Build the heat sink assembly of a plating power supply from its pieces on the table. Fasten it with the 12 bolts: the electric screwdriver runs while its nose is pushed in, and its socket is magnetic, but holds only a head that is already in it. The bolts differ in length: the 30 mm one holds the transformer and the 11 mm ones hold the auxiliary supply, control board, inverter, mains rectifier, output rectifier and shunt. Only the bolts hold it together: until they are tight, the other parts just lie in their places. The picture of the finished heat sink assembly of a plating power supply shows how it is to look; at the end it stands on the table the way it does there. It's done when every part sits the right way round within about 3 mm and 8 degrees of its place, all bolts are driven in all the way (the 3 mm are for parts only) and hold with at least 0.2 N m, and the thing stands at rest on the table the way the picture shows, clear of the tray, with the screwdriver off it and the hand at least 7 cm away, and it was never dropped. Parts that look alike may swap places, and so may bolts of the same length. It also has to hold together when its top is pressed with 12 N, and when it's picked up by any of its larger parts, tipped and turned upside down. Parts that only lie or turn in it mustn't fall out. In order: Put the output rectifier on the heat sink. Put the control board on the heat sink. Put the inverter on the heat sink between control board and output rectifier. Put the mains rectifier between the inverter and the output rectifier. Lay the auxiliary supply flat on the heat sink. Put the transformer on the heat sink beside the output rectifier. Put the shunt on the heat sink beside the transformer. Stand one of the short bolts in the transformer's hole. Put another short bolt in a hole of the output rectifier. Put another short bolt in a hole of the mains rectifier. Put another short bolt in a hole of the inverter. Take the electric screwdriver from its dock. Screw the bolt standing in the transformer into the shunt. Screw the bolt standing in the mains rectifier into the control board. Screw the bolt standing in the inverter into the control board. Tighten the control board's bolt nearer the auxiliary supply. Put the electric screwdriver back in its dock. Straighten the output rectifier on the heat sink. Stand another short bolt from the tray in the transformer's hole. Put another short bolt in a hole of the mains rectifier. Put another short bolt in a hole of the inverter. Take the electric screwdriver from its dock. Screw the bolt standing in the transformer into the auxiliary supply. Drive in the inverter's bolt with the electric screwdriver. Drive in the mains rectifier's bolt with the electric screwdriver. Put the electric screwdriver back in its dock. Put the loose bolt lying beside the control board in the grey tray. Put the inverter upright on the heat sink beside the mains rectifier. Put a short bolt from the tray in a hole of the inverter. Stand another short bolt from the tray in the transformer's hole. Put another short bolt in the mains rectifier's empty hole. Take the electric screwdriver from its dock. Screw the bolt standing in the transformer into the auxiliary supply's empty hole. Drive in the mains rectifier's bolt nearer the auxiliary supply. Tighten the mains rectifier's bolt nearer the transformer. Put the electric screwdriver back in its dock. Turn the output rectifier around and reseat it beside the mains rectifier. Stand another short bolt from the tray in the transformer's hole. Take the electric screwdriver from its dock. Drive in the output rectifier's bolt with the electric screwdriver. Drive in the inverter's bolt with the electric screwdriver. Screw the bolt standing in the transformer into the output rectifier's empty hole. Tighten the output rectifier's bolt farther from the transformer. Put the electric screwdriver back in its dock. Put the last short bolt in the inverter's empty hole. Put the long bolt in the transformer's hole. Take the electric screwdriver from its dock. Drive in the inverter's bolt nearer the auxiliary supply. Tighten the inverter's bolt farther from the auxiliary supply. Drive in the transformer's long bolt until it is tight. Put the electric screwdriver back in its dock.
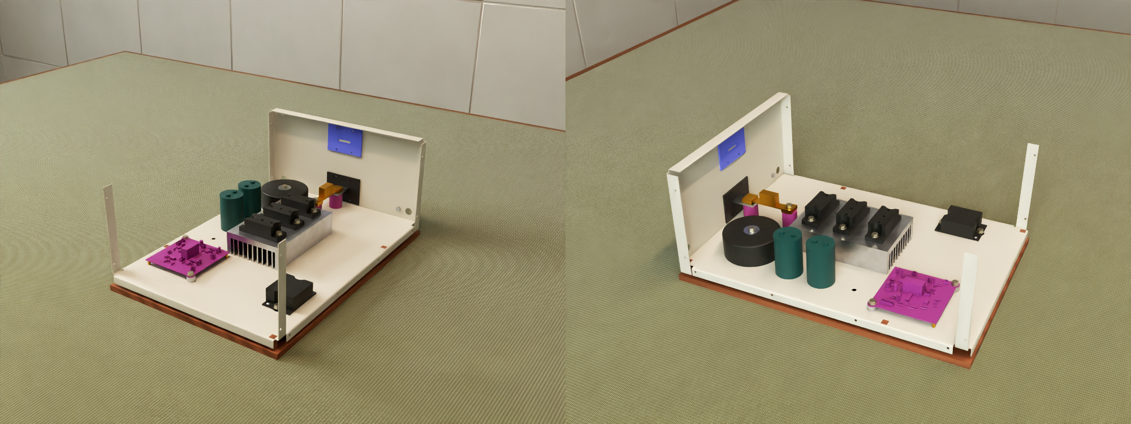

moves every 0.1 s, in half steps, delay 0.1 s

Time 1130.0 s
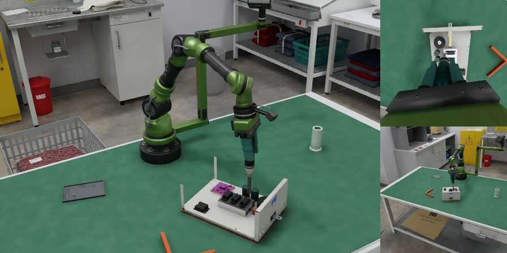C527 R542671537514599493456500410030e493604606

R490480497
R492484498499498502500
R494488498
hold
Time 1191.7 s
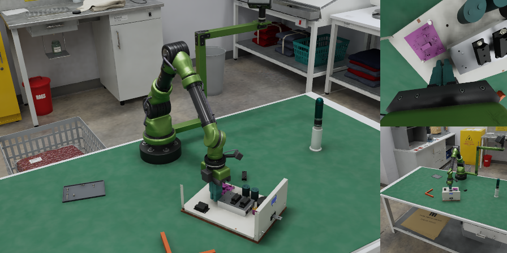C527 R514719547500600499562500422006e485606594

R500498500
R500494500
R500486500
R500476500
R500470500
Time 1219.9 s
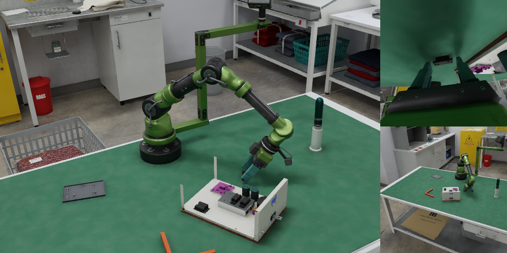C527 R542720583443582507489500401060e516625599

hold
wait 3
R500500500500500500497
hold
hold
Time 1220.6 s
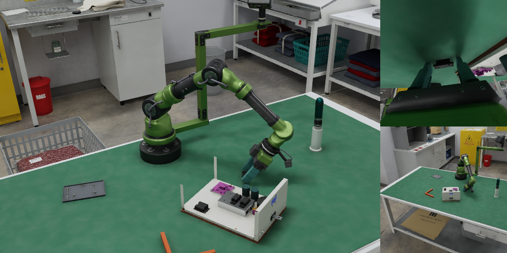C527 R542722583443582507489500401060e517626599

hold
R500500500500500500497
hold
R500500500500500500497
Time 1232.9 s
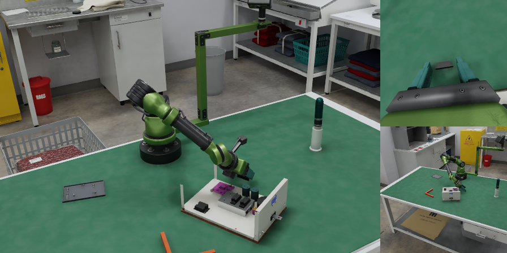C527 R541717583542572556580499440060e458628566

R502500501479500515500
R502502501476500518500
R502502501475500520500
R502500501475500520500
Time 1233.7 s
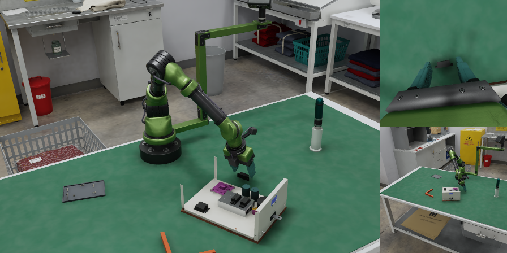C527 R542717584521594528580500441060e475611583

R501498502473500519500
R500498500475500520500
R500498500475500520500
R500498500473500519500
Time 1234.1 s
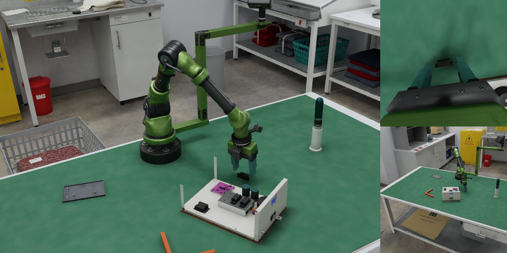C527 R542717584507599510580500441060e483606593

R500496500473500519500
R500494500473500519500
R500494500476500518500
R502496501481500513500
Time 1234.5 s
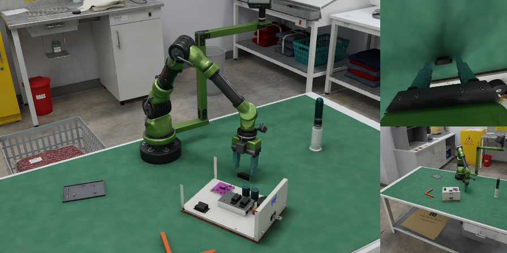C527 R542716584493599490580500440060e491605601

R500498500487500509500
hold
R500500500497500503500
R500500500499500502500
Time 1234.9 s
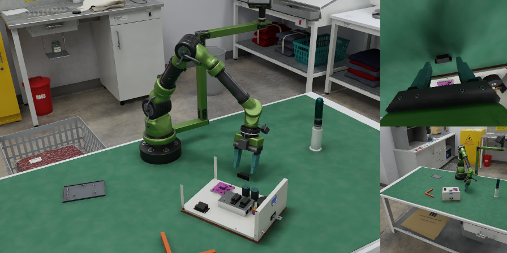C527 R542716584486597480580500440060e495605605

hold
R500500500
hold
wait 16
R500504500
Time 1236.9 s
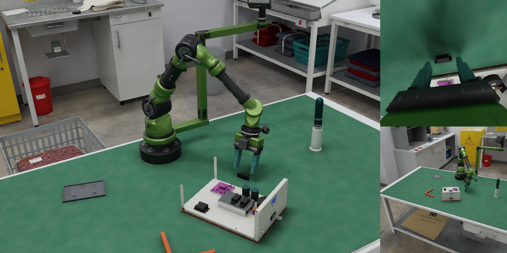C527 R542716584485597480580500440060e495605605

R500512500
R499520502
R499528502500498500500
R500528500
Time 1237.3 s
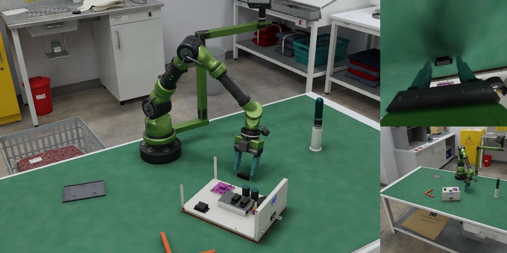C527 R542719584485597480580500441060e497606604

R500520500
R500512500
hold
hold
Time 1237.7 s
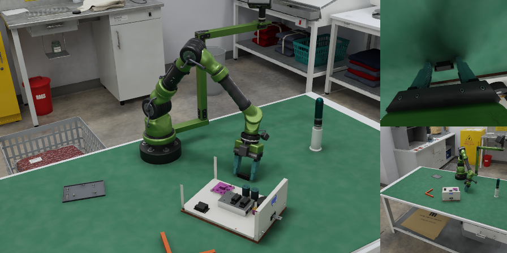C527 R542723584485597480581500441060e499608603

hold
hold
R500500500500500500497
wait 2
R500500500500500500497
hold
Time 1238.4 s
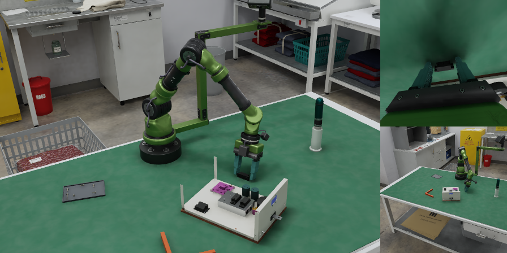C527 R542723584485597480581500441057e499608603

R500500500500500500497
hold
R500500500500500500497
hold
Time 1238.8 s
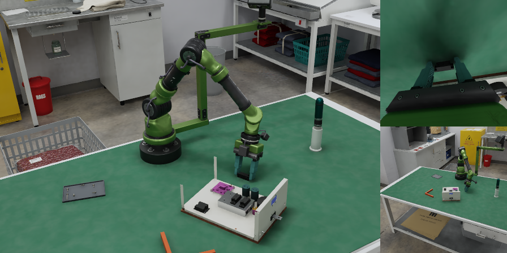C527 R542723584485597480581500441051e499608603

R500500500500500500497
hold
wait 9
R500498500
R500492500
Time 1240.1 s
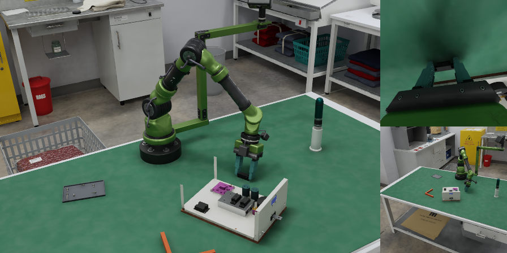C527 R542723584485597480581500441047e499608603

R500488500503500497500
R500486500508500494500
R500488500516500490500
R500494500521500485500
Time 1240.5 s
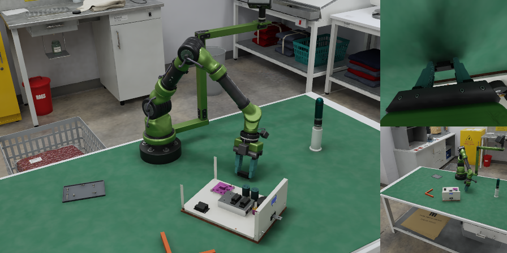C527 R542720584487598483581500441047e497607603

R500498500527500481500
R499500502529500480500
R501500502530500478500
R502500501530500478500e450514445
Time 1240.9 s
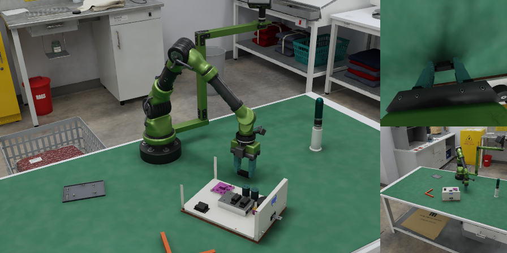C527 R542720584500600501581500441047e489606596

R502500501530502478500
R500498500530502478500
R499498502529500480500
R500496500529500480500
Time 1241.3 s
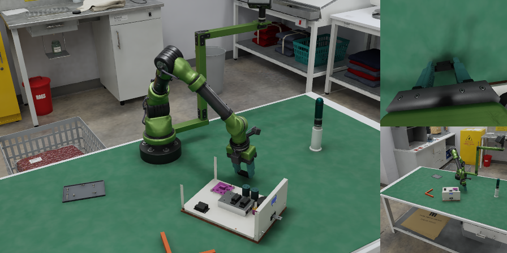C527 R542719585517596522580500441047e478610585

R500496500530500478500
R498496499530500478500
R498496499530500478500
R501496498530500478500
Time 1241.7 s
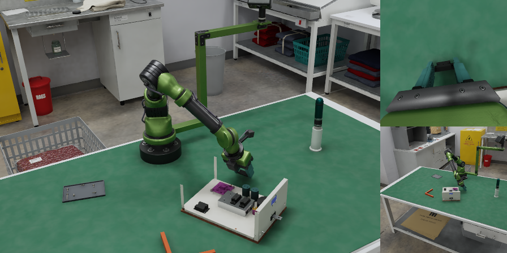C527 R542718585531585542581500441047e467619574

R501498498527500481500
R500502500521500485500
R500506500516500490500
R500512500508500494500e485534481
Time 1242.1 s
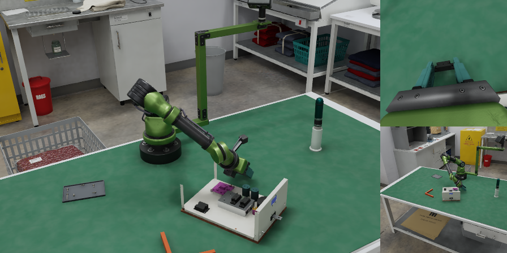C527 R542718584542571557580499441047e458630565

R500514500503500497500
R500512500
hold
R500502500
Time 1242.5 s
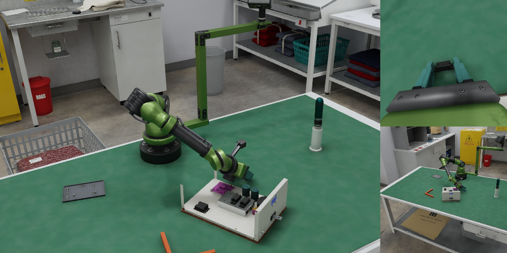C527 R542720584545567560580499441047e456635563

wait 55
R500500500500500500509
hold
hold
hold
hold
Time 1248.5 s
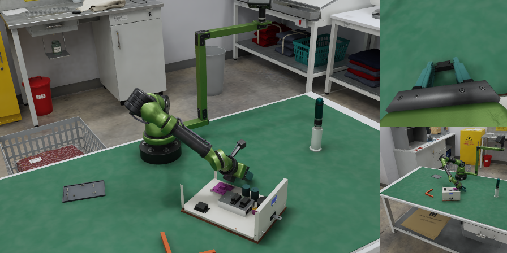C527 R542721584545567559580499441053e456635563

hold
hold
R500494500
R500488500
R500484500
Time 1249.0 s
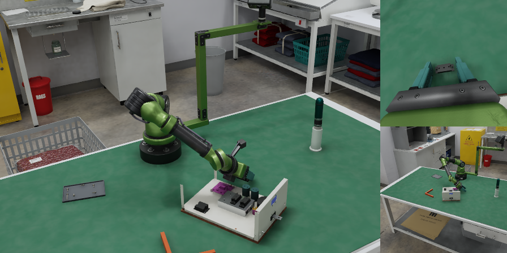C527 R542720584545567559580499441056e456635563

R500484500500498500500
R500486500496492501500
R500492500490484499500
R498498501486476498500
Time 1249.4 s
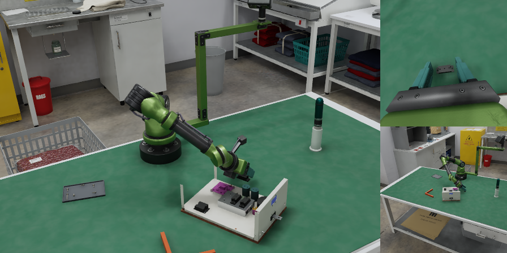C527 R542717584542568560583498444056e456633564

R498500501482472497500
R498500501480470496500
R498498501482470497497
R498500499482470499500
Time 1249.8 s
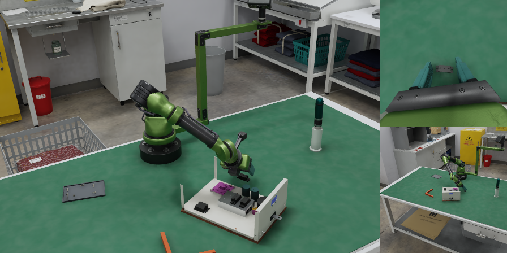C527 R541717584532575558592490463056e460630565

R498500499480470498500
R498500501480470496500
R498498499480468496500
R498500499482468499500
